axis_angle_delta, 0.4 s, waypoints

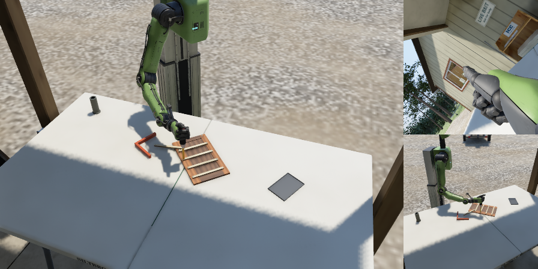R 575 -308 205, 74 66 11, 65 -75 12, 0, tips 65 95 80, 23 35 61, 5 31 58, -11 29 55. Base. Camera 1587 -925 1197, -64 41 -65, 55 84 -1

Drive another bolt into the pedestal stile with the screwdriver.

position: 0.1 -0.2 -0.7; rotation: 0.80 -0.05 0.59 0.9; thumb: -0.1 0.0 0.0; index: -0.1 0.3 -0.1; middle: -0.1 0.6 -0.1; ring: -0.1 0.4 -0.3
base: 0.0 0.0 0.0
